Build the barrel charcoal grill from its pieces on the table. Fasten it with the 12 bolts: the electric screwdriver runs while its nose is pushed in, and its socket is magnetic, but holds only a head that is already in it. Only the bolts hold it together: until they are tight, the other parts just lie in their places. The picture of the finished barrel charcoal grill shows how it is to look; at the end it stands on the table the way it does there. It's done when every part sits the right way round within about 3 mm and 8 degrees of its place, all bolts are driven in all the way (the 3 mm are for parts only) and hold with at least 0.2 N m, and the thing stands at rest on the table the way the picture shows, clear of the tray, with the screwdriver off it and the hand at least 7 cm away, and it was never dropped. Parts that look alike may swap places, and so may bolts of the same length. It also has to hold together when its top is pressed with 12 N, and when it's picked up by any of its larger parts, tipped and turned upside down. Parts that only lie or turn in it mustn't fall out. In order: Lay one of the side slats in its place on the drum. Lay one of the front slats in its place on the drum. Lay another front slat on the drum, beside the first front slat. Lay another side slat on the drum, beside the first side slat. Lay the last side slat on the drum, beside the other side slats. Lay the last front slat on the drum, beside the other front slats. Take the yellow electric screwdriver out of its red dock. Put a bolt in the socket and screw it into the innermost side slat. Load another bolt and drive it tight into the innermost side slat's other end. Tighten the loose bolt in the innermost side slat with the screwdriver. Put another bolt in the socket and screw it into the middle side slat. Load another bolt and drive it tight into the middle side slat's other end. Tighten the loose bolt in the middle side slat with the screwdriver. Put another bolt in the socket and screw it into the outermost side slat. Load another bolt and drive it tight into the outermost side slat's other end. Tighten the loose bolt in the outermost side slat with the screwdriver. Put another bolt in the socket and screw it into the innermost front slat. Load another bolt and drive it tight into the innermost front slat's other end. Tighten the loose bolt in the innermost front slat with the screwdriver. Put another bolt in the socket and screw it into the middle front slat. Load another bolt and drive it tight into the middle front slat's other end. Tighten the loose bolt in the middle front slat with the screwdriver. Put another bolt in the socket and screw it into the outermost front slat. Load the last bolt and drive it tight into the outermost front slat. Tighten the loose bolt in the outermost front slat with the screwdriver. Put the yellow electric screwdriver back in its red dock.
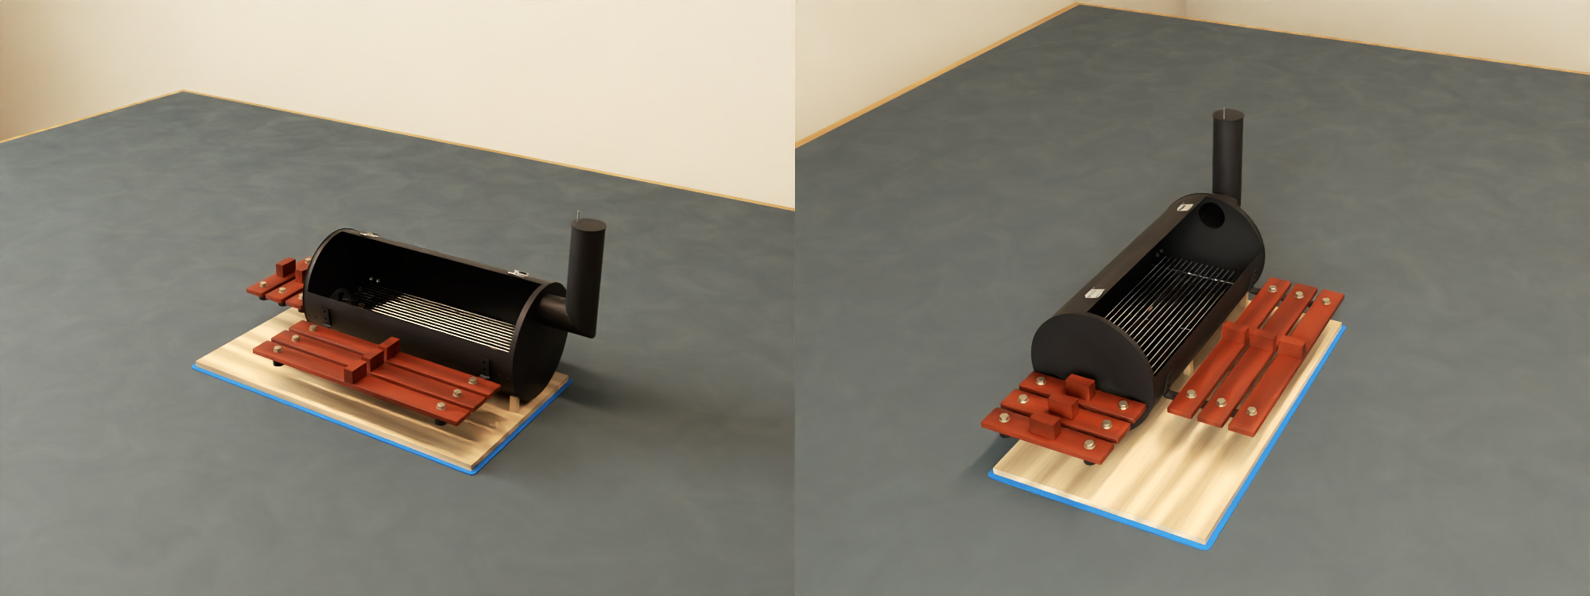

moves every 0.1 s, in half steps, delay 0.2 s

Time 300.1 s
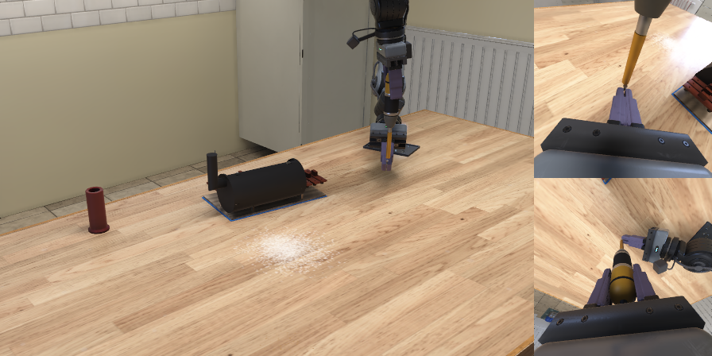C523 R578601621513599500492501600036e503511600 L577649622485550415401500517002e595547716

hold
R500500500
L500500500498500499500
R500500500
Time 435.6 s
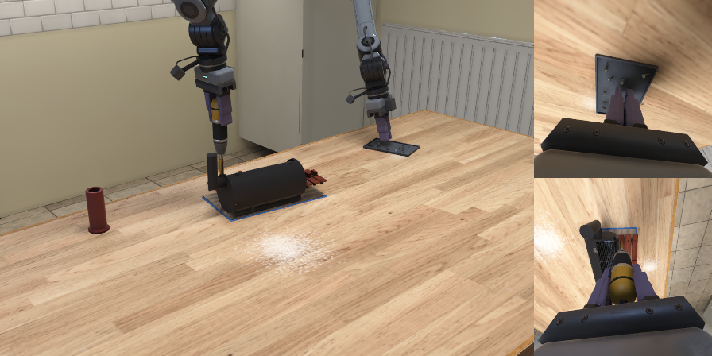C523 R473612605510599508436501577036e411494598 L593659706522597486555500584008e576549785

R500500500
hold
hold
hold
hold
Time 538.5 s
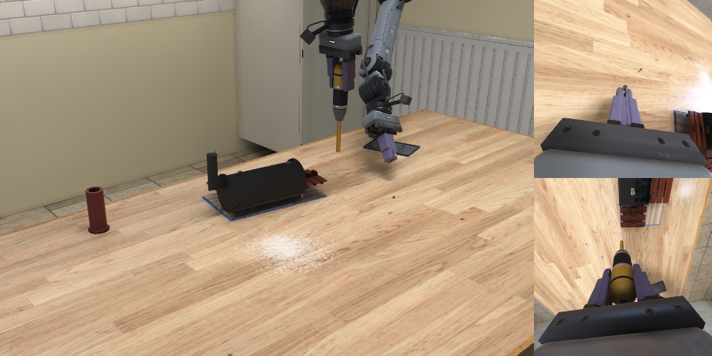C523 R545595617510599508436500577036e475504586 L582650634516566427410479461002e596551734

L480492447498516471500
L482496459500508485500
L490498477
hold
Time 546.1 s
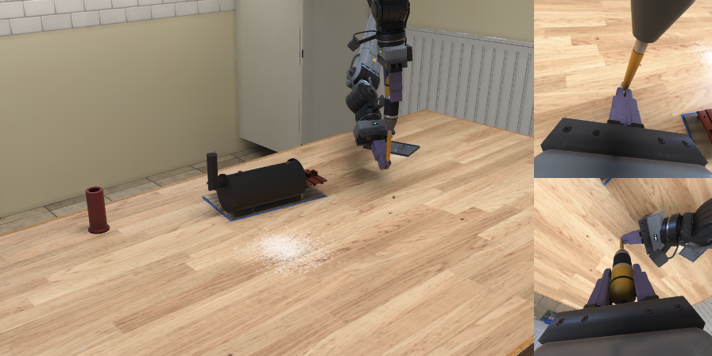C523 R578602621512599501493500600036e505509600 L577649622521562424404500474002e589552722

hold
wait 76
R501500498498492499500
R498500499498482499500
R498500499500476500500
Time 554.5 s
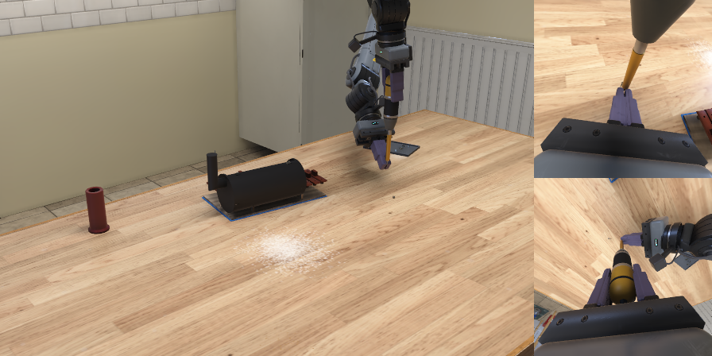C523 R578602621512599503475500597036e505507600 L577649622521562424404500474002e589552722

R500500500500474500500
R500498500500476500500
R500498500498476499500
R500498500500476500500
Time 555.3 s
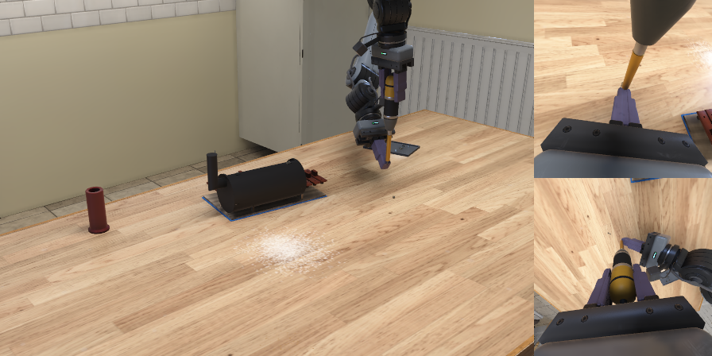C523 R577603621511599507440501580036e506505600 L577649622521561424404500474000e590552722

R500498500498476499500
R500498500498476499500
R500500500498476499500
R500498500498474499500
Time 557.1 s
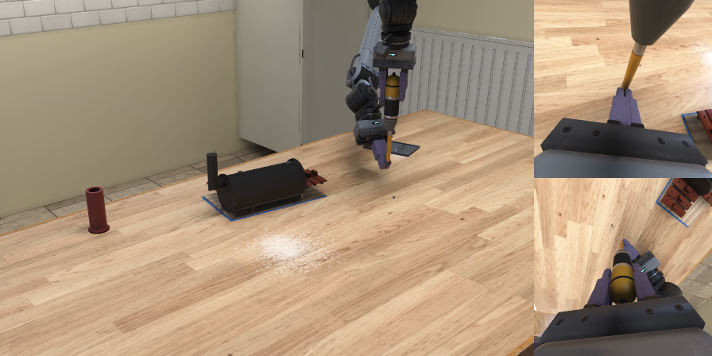C523 R577603621505599512406501534036e511500602 L577649622521561424404500474002e590552722

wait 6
R500498500498506499500
R500498500498512499500
R501498498500522500500
R501498498500532500500e493504495
R501500498500534500500
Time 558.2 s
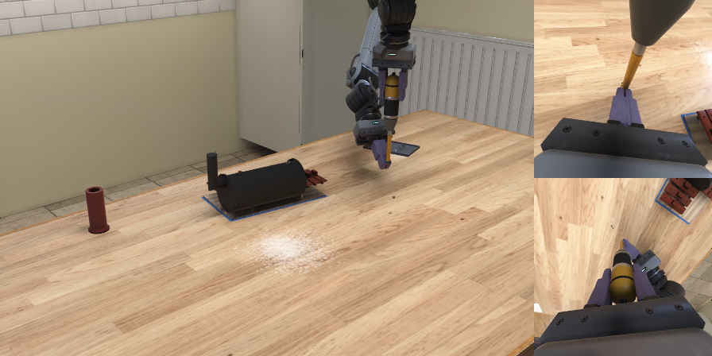C523 R577603621506599511410501543036e510500601 L577649622521561424404500474002e590552722

R501500498500530500500
R500500500498514499500
R500500500498498499500
R501500498500494500500
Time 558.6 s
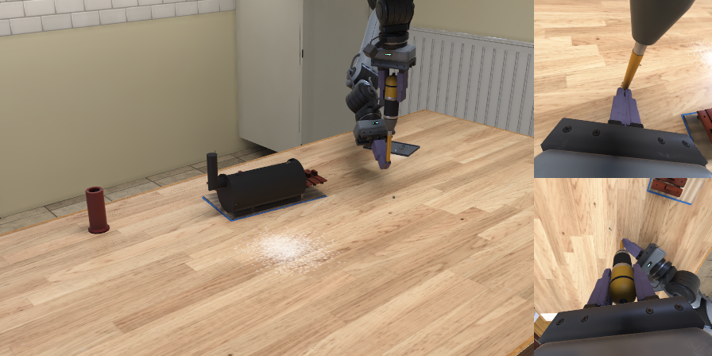C523 R577603621508599509420501560036e509502600 L577649622521561424404500474000e590552722

R501500498
hold
hold
hold
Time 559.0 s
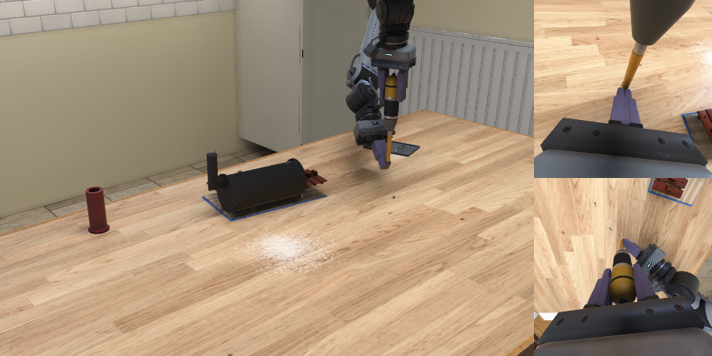C523 R577603621508599510418501558036e509502600 L577649622521562424404500474000e590552722

hold
hold
hold
hold
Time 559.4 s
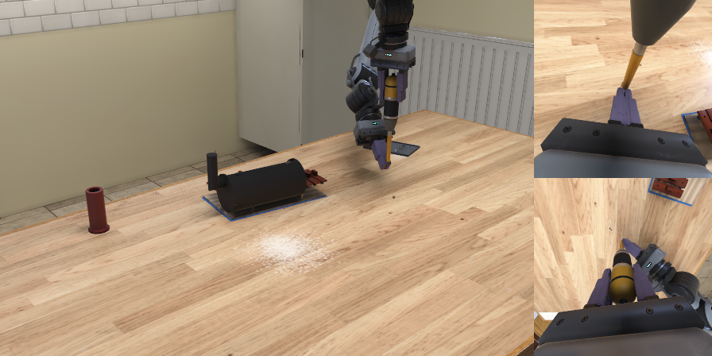C523 R577603621508599510418501558036e509502600 L577649622521562424404500474001e590552722

hold
hold
L500498500498500499500
hold
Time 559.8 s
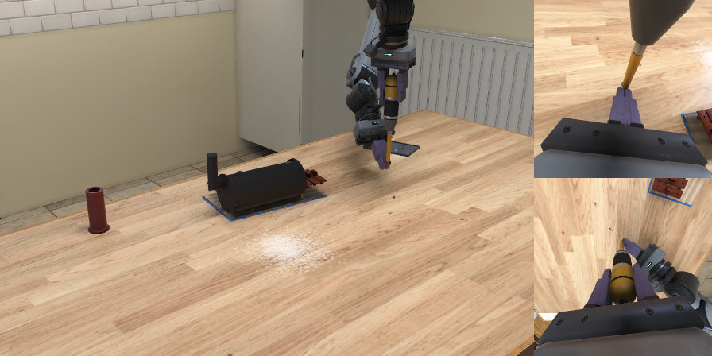C523 R577603621508599510418501558036e509502600 L577649622521562424404500474001e590552722

hold
hold
hold
hold
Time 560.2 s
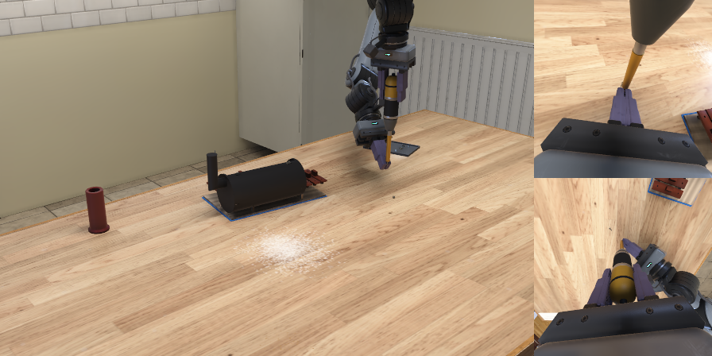C523 R577603621508599510418501558036e509502600 L577649622521561424404500474001e589552722

hold
hold
hold
hold
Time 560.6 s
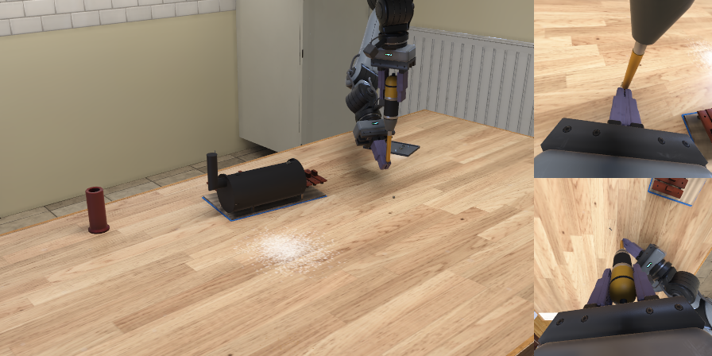C523 R577603621508599510418501558036e509502600 L577649622521561424404500474001e589552722

hold
hold
hold
hold
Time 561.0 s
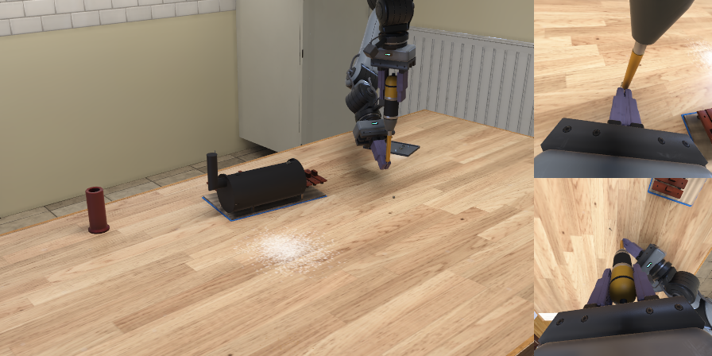C523 R577603621508599510418501558036e509502600 L577649622521561424404500474001e589552722

hold
hold
hold
hold
hold
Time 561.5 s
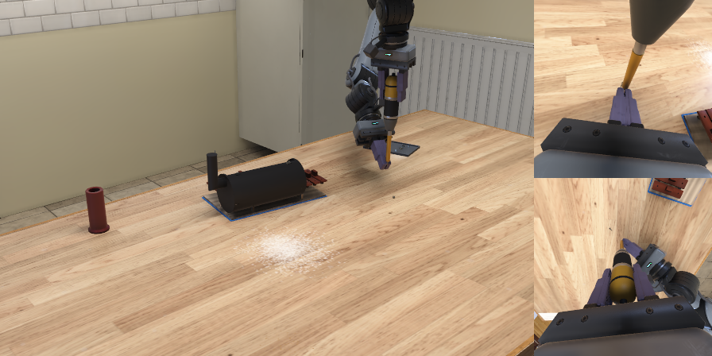C523 R577603621508599510418501558036e509502600 L577649622521561424404500474001e589552722

hold
hold
hold
hold
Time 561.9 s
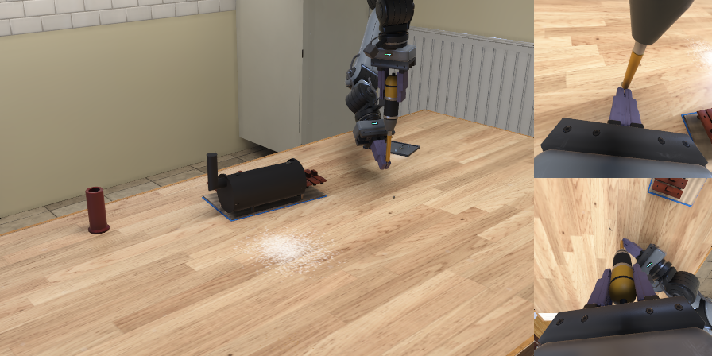C523 R577603621508599510418501558036e509502600 L577649622521561424404500474001e589552722

hold
hold
hold
hold
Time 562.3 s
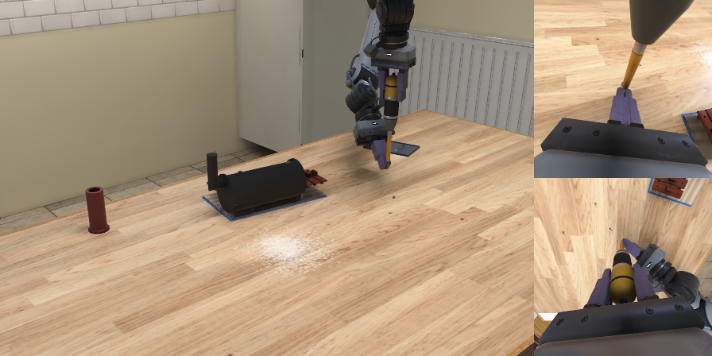C523 R577603621508599510418501558036e509502600 L577649622521561424404500474001e589552722

hold
hold
hold
hold
hold
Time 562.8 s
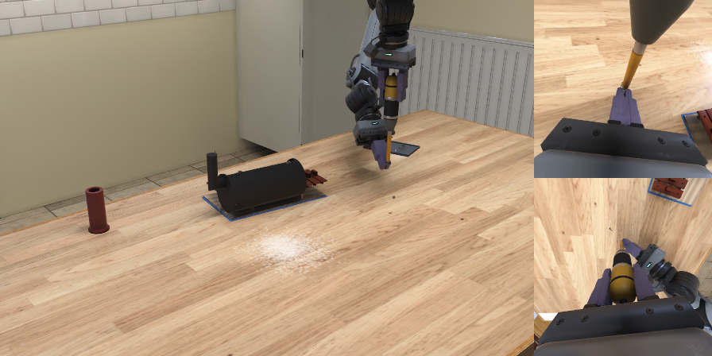C523 R577603621508599510418501558036e509502600 L577649622521561424404500474001e589552722

hold
hold
hold
hold
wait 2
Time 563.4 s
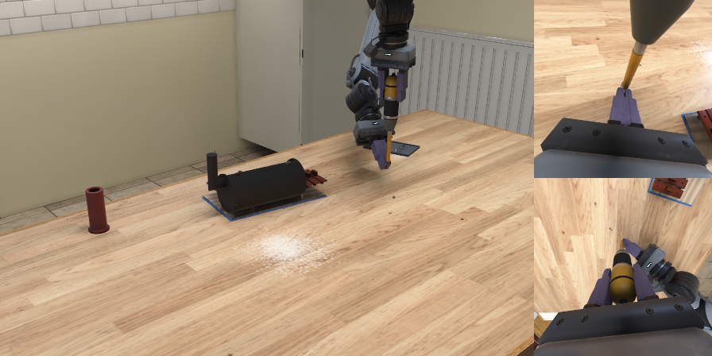C523 R577603621508599510418501558036e509502600 L577649622521561424404500474001e589552722

hold
hold
hold
hold
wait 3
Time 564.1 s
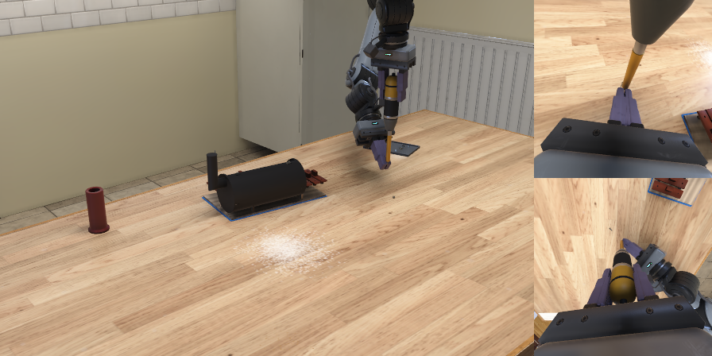C523 R577603621508599510418501558036e509502600 L577649622521561424404500474001e589552722

hold
hold
hold
hold
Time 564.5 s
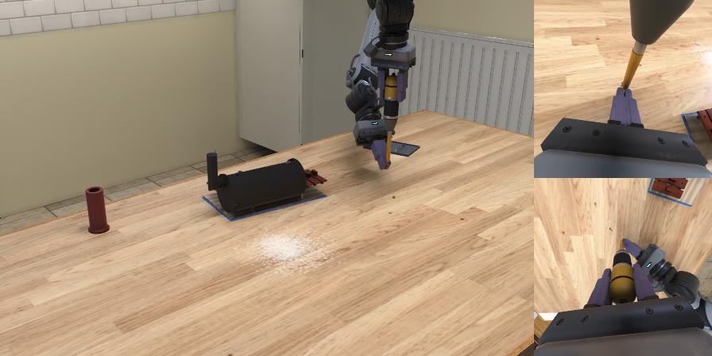C523 R577603621508599510418501558036e509502600 L577649622521561424404500474001e589552722

hold
hold
hold
hold
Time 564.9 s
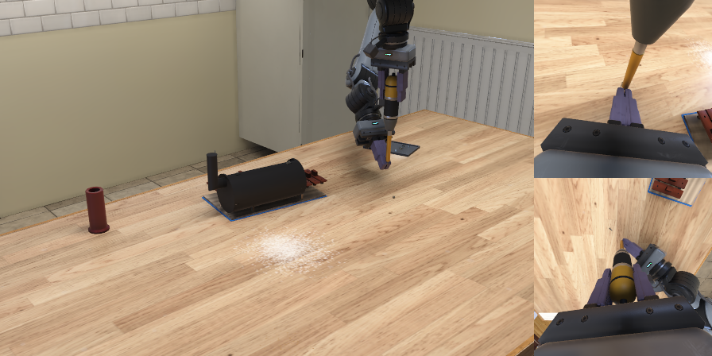C523 R577603621508599510418501558036e509502600 L577649622521561424404500474001e589552722

hold
hold
hold
hold
hold
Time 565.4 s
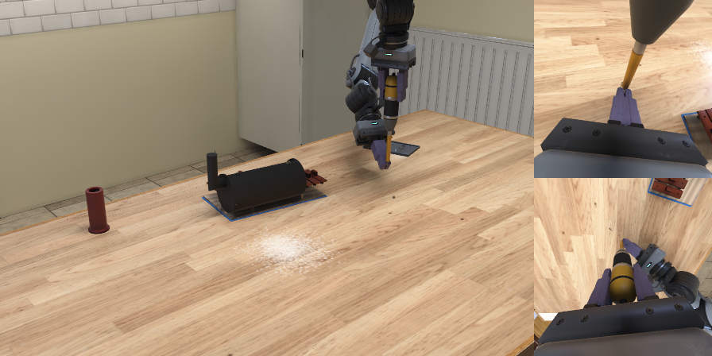C523 R577603621508599510418501558036e509502600 L577649622521561424404500474001e589552722

hold
hold
hold
hold
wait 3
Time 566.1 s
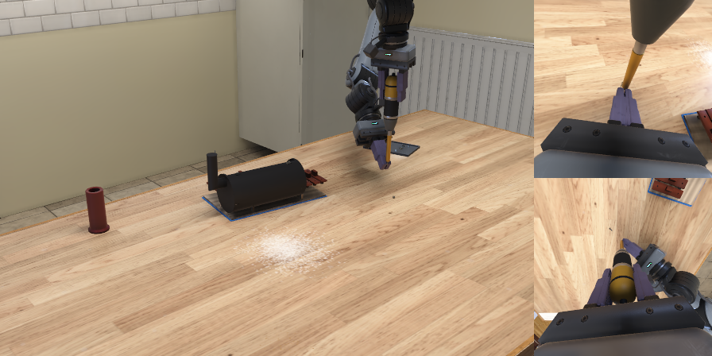C523 R577603621508599510418501558036e509502600 L577649622521561424404500474001e589552722

hold
hold
hold
hold
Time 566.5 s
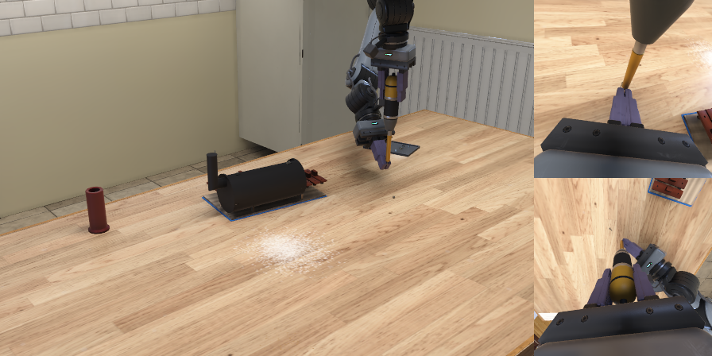C523 R577603621508599509418501558036e509502600 L577649622521561424404500474001e589552722

hold
hold
hold
hold
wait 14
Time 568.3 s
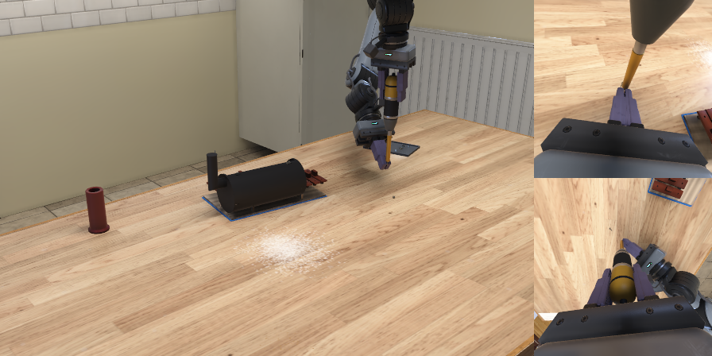C523 R577603621508599510418501558036e509502600 L577649622521561424404500474001e589552722

hold
hold
hold
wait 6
L502498501
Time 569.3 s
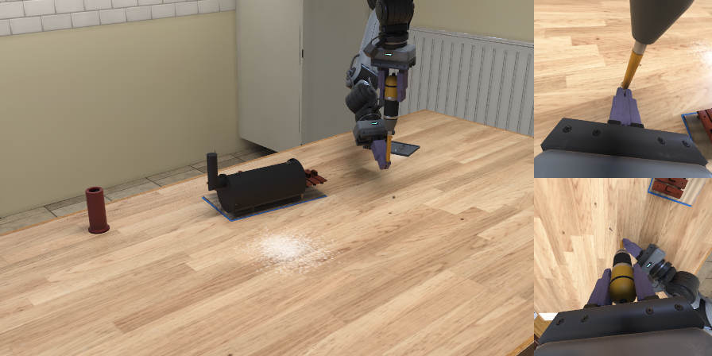C523 R577603621508599509418501558036e509502600 L577649622521561424404500474001e589552722

hold
hold
hold
hold
hold
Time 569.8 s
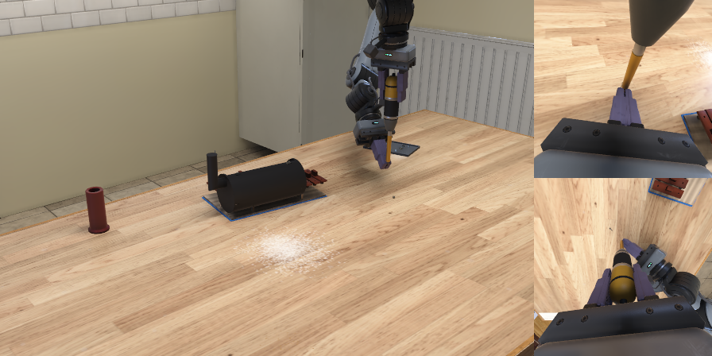C523 R577603621508599509418501558036e509502600 L577649622521561424404500474001e590552723

hold
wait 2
R500502500
R501498503 L501502498500500500514
L501502498500500500509
